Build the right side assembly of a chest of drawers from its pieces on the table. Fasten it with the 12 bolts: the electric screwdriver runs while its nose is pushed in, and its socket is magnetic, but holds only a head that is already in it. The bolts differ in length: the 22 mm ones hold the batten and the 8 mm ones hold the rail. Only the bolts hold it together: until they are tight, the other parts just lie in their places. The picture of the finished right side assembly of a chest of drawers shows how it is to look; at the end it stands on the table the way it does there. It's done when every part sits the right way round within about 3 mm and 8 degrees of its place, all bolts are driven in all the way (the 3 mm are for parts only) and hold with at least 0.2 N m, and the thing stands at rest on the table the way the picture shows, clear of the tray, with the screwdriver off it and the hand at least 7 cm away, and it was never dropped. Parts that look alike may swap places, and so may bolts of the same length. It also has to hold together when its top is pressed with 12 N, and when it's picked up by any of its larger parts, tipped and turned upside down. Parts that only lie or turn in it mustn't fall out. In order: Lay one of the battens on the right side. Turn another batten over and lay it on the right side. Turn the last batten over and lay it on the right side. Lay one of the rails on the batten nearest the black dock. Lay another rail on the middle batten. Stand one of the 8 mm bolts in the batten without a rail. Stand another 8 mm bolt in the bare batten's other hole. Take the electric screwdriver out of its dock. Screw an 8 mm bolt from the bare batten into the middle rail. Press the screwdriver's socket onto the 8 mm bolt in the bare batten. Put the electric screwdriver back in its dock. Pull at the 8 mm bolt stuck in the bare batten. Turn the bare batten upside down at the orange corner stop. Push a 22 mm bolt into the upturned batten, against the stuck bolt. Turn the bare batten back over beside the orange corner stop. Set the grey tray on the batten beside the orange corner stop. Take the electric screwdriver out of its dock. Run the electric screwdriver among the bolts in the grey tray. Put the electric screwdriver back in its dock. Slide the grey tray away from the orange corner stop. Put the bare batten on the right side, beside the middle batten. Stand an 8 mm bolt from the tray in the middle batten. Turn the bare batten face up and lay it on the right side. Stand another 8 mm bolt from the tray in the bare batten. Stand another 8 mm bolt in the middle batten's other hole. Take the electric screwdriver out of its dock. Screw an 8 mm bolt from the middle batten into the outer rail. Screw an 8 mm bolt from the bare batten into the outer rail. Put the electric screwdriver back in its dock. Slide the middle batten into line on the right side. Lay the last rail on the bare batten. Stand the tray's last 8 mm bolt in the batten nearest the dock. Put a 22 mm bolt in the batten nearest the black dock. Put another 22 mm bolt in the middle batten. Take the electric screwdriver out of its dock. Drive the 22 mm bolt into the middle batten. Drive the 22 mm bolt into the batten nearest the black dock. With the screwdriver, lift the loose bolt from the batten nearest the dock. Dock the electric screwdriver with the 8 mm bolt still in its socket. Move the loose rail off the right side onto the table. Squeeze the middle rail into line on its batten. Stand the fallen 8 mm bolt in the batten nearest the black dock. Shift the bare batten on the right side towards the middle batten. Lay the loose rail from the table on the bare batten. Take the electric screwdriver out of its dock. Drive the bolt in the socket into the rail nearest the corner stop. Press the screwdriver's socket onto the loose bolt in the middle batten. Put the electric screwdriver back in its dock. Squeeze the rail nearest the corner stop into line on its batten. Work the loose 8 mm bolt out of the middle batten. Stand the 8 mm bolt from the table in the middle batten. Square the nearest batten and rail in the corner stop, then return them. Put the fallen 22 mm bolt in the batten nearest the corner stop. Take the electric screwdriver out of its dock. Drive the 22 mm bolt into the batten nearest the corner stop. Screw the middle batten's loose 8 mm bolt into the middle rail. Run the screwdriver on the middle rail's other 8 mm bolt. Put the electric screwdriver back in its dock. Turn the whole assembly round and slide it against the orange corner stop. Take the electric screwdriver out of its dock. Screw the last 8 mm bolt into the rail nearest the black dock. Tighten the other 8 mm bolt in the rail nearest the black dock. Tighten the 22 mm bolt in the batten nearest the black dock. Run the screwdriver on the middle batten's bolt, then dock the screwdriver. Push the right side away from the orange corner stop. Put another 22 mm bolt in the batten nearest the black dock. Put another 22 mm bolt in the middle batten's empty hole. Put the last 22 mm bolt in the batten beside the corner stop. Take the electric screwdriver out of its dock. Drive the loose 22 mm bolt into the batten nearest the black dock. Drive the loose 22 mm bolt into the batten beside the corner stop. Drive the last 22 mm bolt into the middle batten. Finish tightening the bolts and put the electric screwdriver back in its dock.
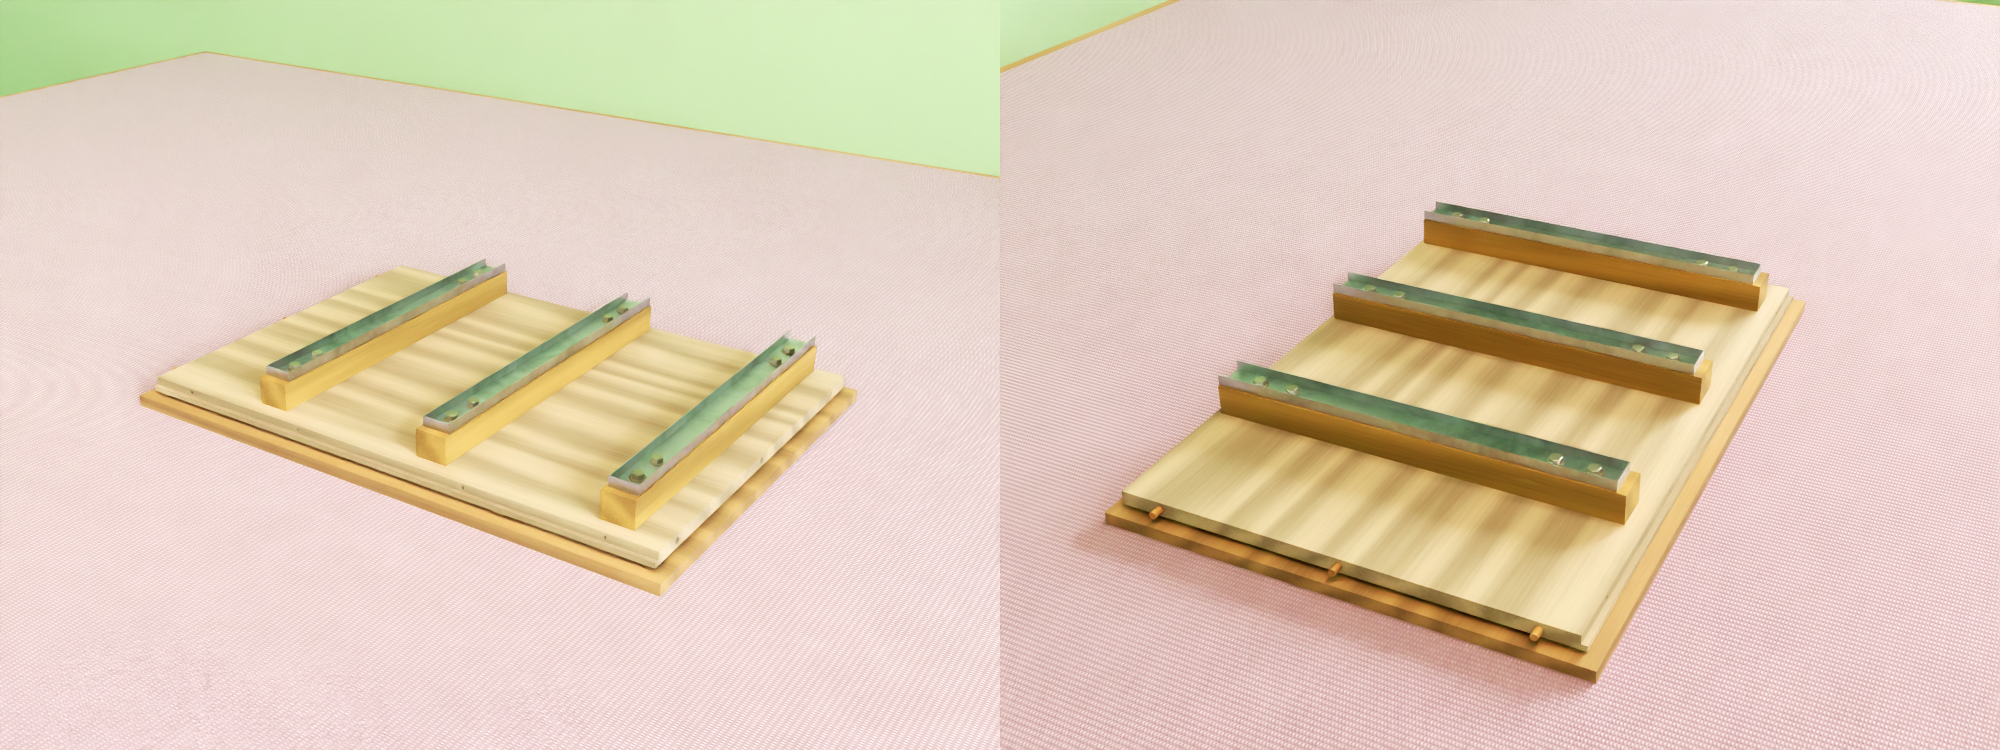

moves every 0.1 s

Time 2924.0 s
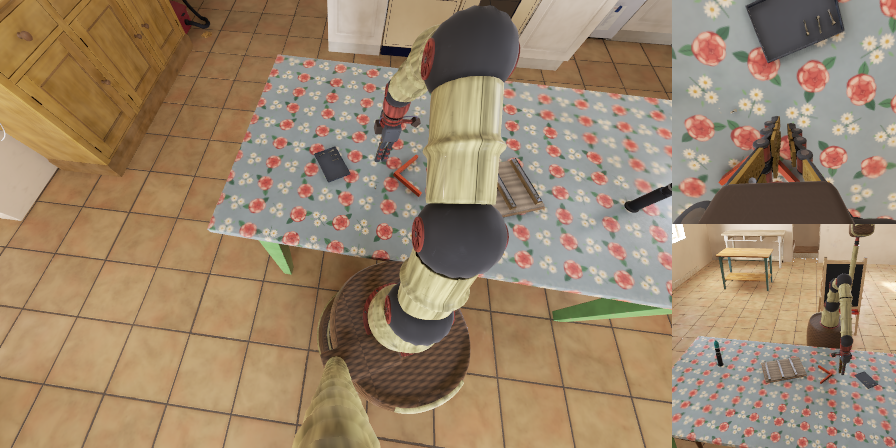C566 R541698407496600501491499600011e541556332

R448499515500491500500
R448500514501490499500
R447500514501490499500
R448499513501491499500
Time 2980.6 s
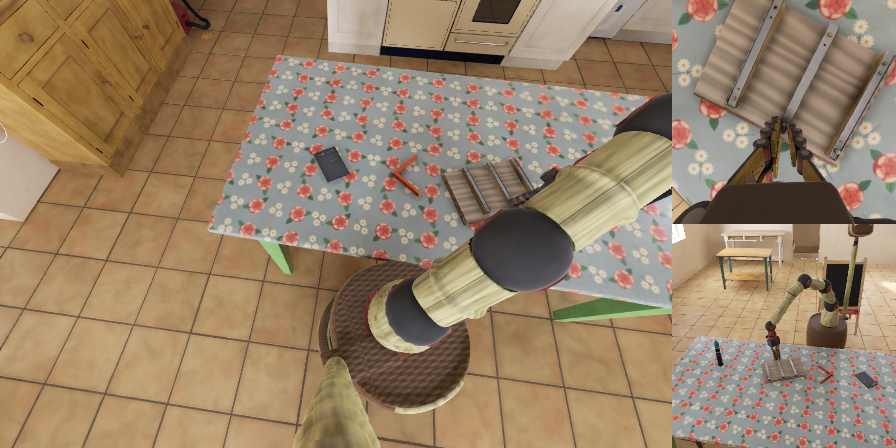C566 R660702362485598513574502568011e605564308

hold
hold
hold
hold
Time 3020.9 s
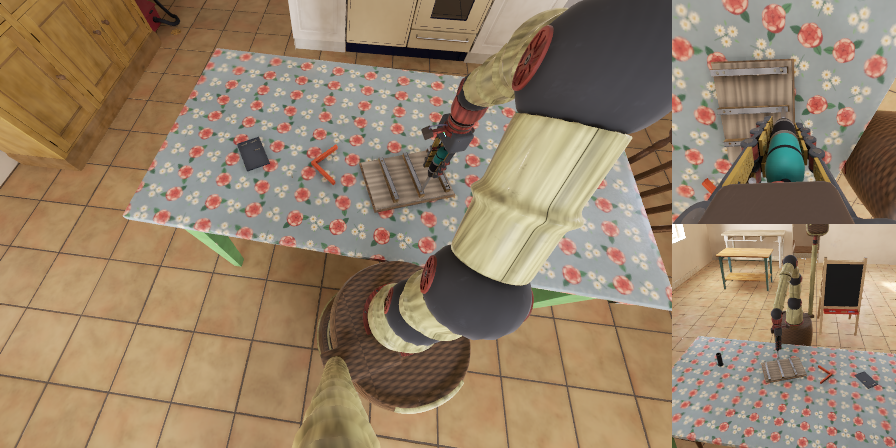C566 R578671374500600499523499403034e553535298

R499500499
R499500499
R500500498
R499497498
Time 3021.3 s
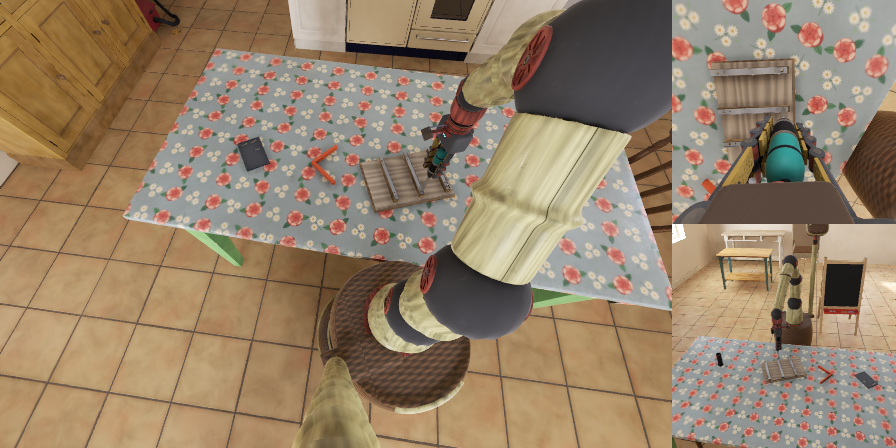C566 R578672374500600500523500403034e553536298

hold
hold
hold
hold
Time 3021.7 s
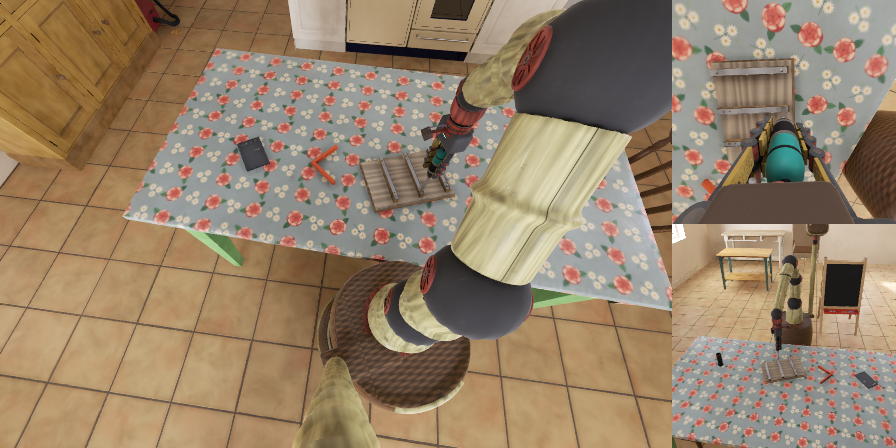C566 R578672374500600499523499403034e553535298

hold
hold
hold
hold
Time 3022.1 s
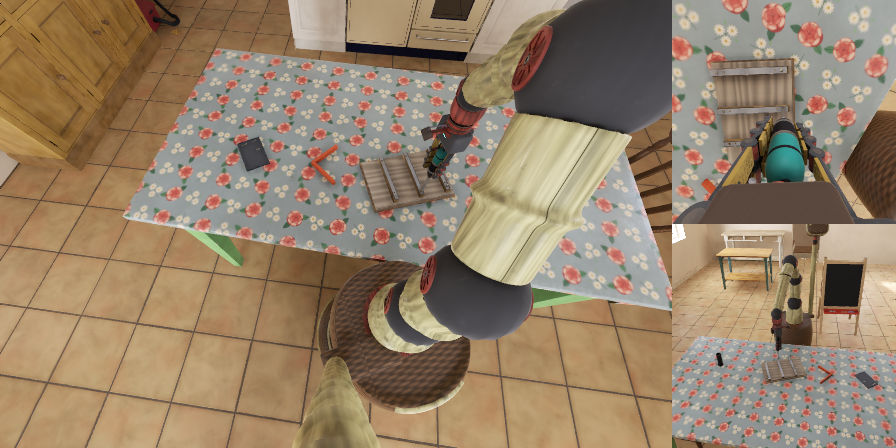C566 R578672374500600500523500403034e553535298

hold
hold
hold
hold
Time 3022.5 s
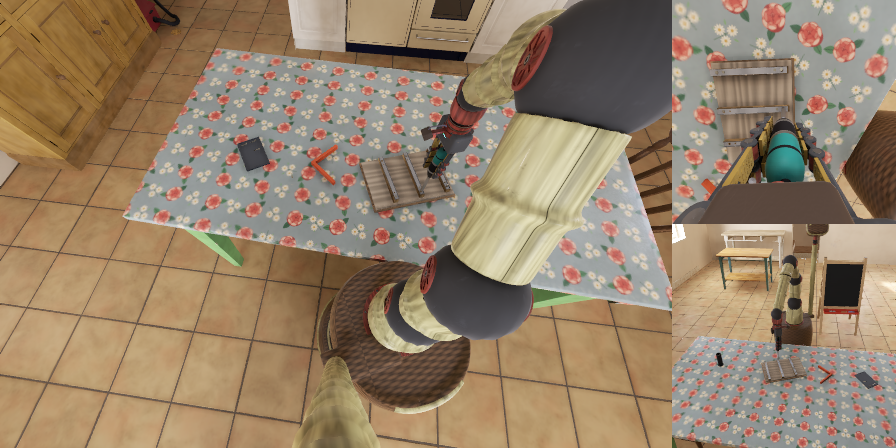C566 R578672374500600499523500403034e553535298

hold
hold
hold
hold
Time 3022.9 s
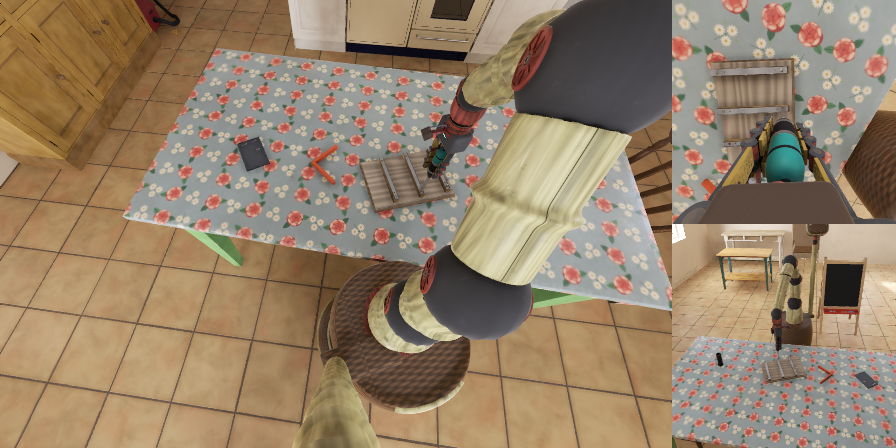C566 R578672374500600499523500403034e553535298

hold
hold
hold
hold
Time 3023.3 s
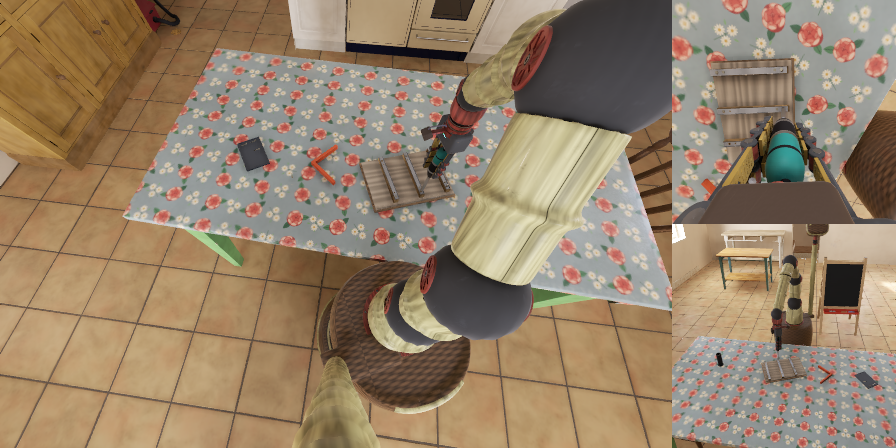C566 R578672374500600500523500403034e553535298

hold
hold
hold
hold
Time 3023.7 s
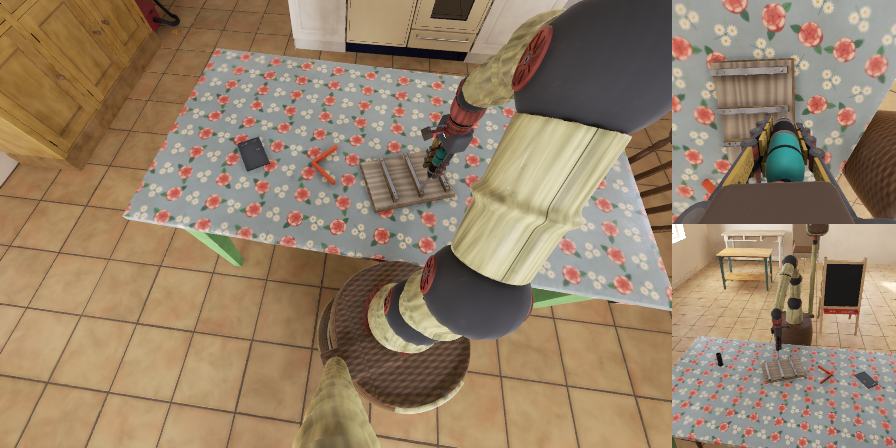C566 R578672374500600499523500403034e553535298

hold
R500499498
R500501498
R500503498
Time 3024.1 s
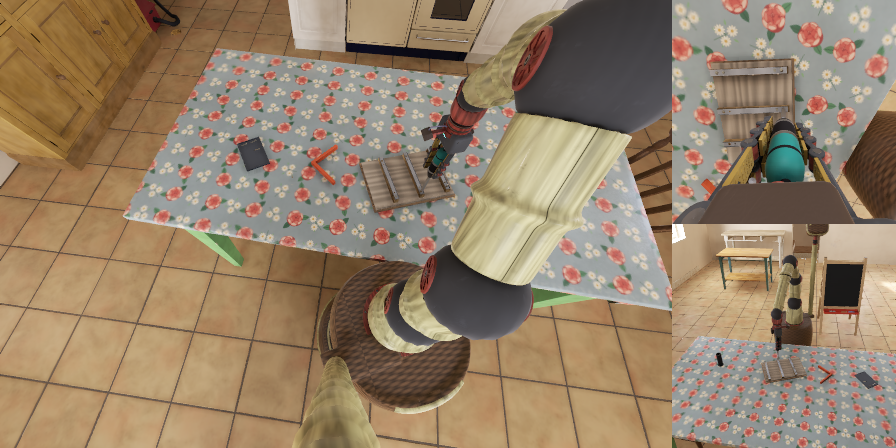C566 R578672374500600500523500403034e553536298

R499503498
hold
hold
R500502498
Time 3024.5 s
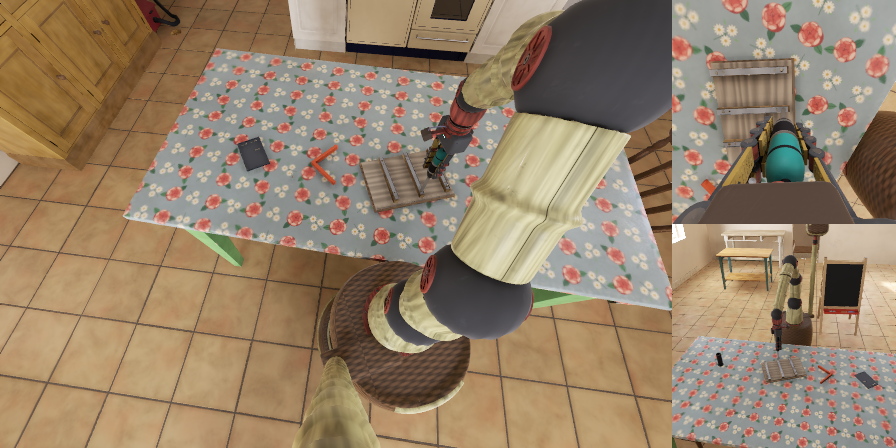C566 R578672374500600500523500403034e553536299

hold
hold
R499502498
hold
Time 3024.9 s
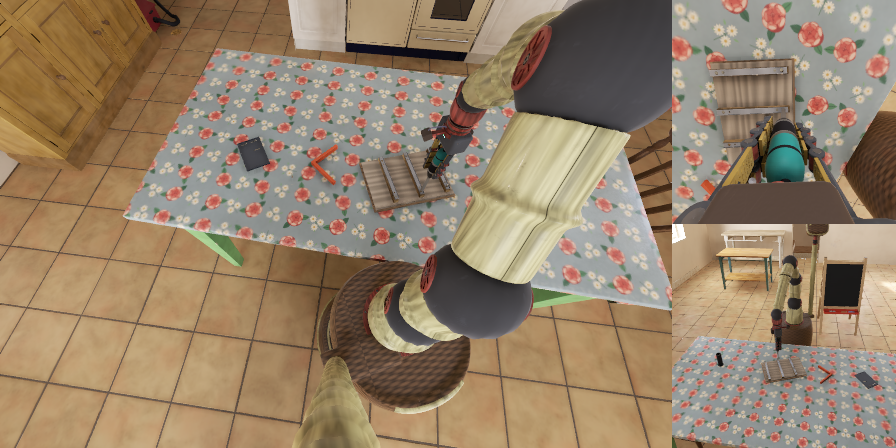C566 R578673374500600500523500403034e553536299

R499502497
hold
R499502497
R499502498
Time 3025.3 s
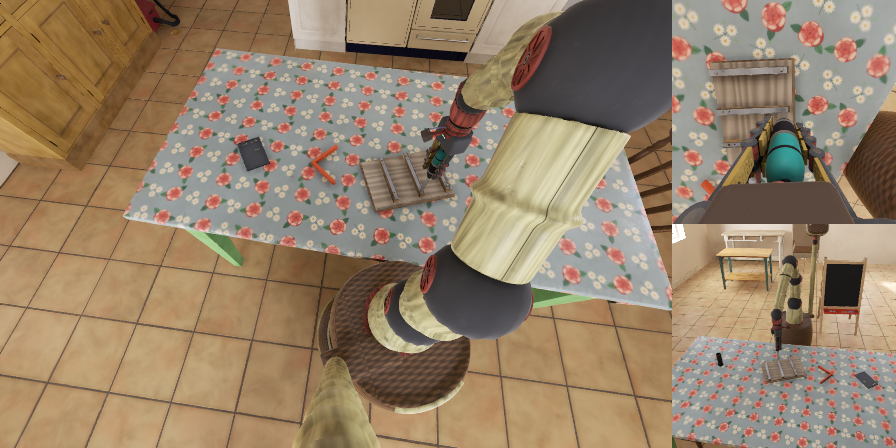C566 R578673374500600500523500403034e553536299

hold
R500502498
hold
hold
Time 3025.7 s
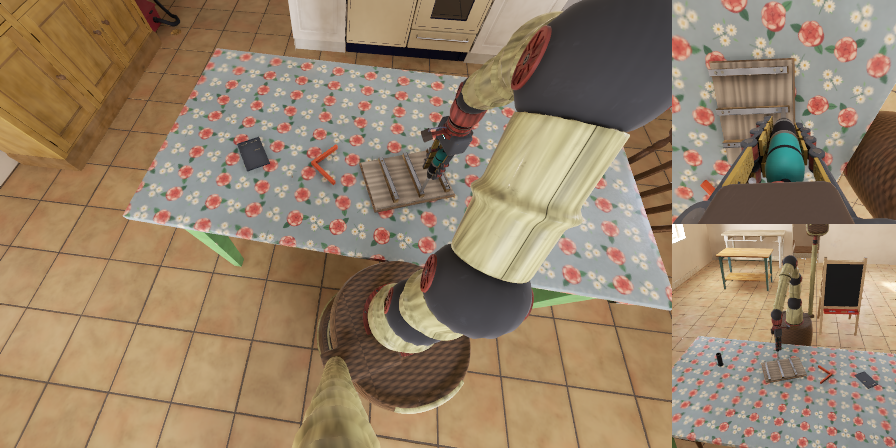C566 R578673374500600500523500403034e553536299

R499502498
hold
hold
R499502497
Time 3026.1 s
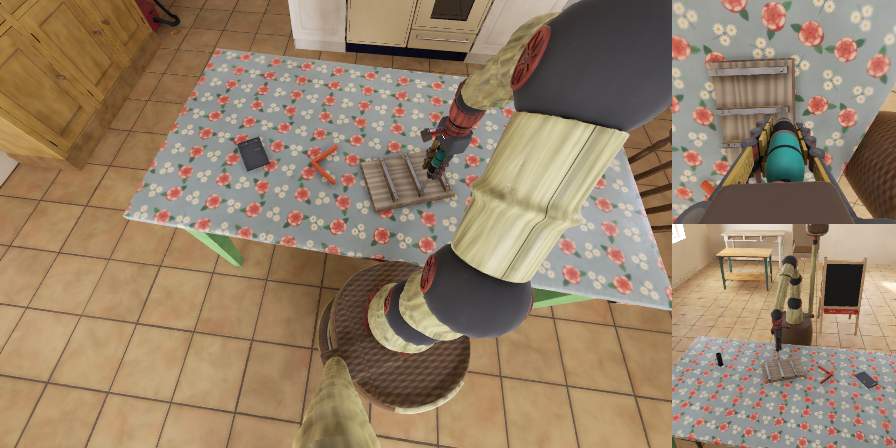C566 R578673374500600500523500403034e553536299

hold
hold
R500503498
hold
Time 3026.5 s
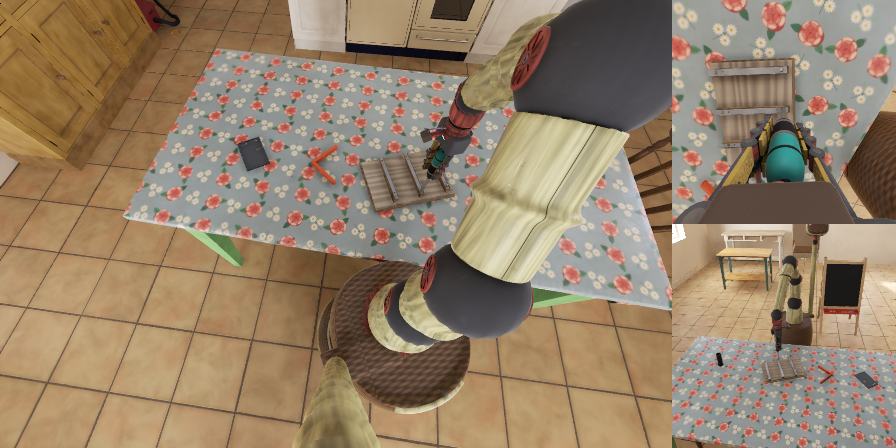C566 R578674374500600500523500403034e553536299

R499502498
hold
hold
hold
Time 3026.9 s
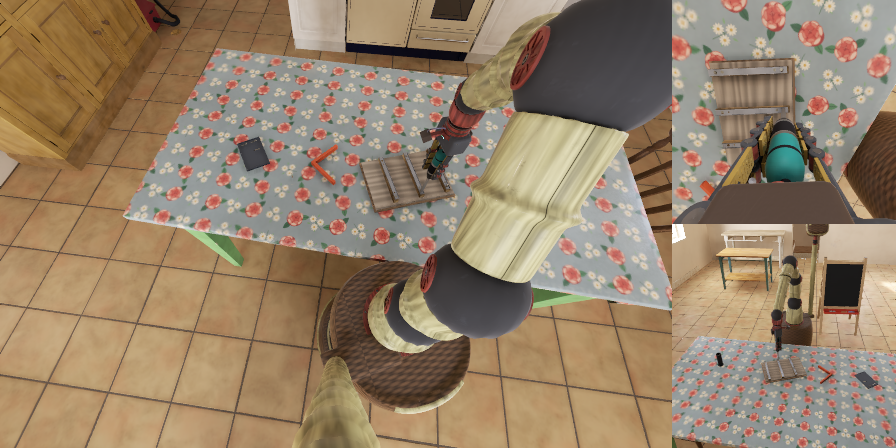C566 R578674374500600500523500403034e553536300

R500503498
hold
hold
hold
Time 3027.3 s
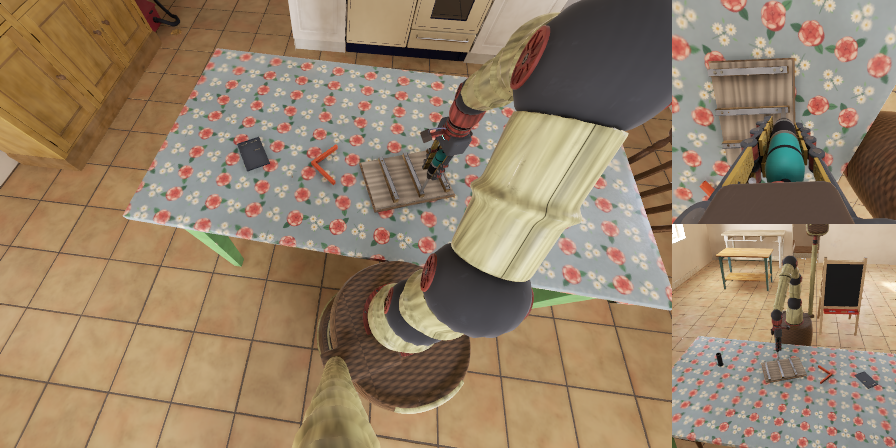C566 R578674374500600500523500403034e553536300

hold
R499502497
hold
hold
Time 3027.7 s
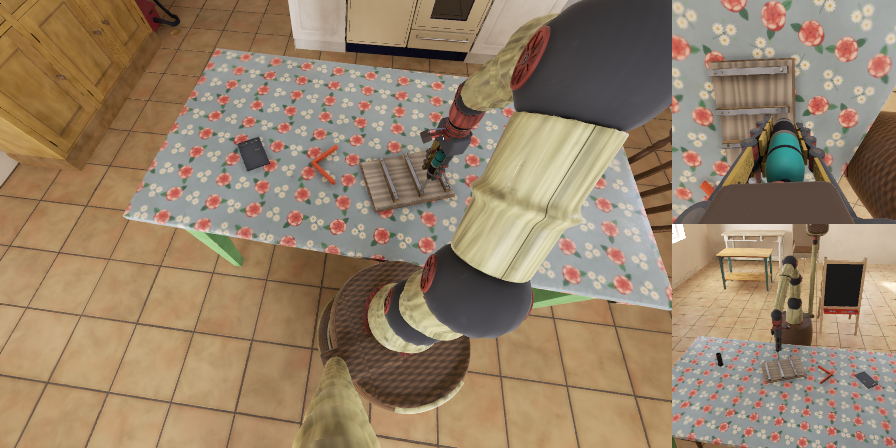C566 R578674374500600500523500403034e553536300

hold
R499503498
hold
hold
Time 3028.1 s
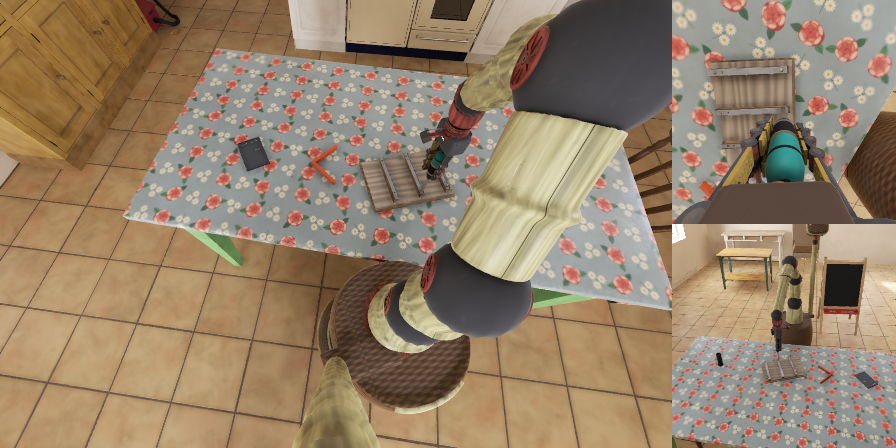C566 R578674374500600500523500403034e553536300

hold
hold
hold
hold
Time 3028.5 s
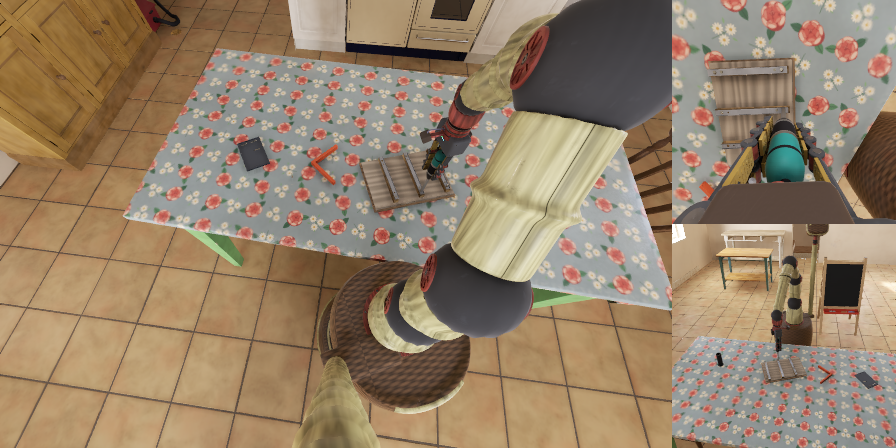C566 R578674374500600500523500403034e553536300

hold
R499503497
hold
hold
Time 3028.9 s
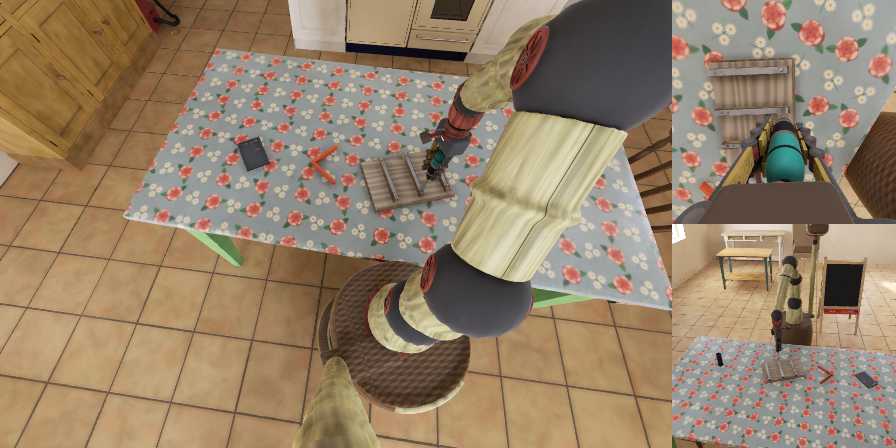C566 R578675374500600500523500403034e553536300

hold
hold
hold
hold
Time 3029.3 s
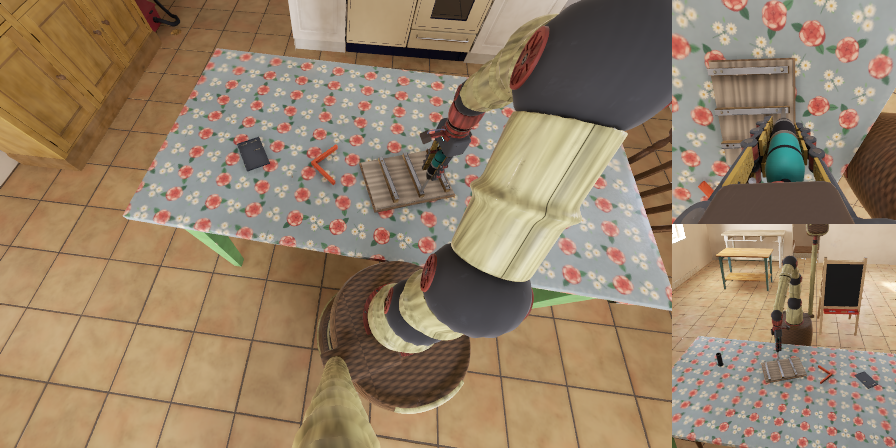C566 R578675374500600500523500403034e553536300

hold
hold
hold
hold
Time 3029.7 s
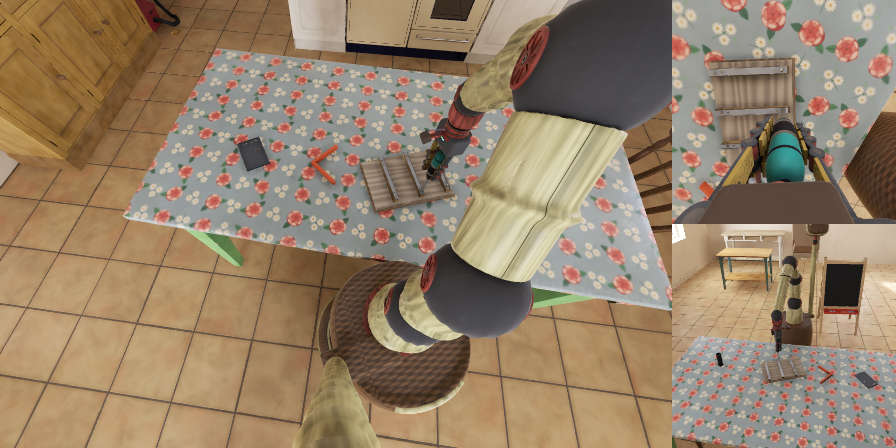C566 R578675374500600500523500403034e553536300

hold
R499503498
hold
hold
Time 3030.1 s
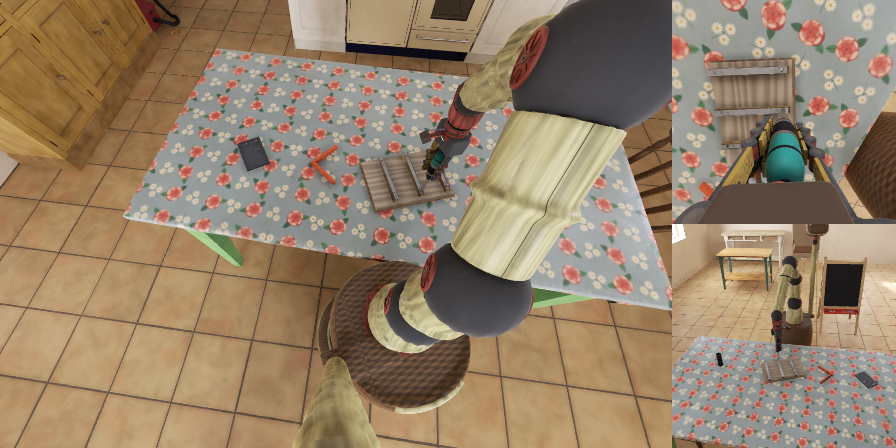C566 R578675374500600500523500403034e553536300

hold
hold
hold
hold
